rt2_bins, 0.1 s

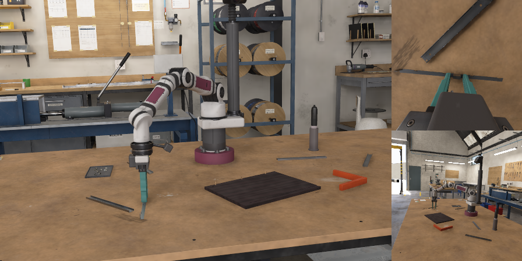R 444 -327 17, 0 -1 -100, -99 11 0, 30. Camera 1698 -378 447, -97 17 -18, 18 98 -3

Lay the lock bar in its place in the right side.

0 128 128 128 128 128 128 255
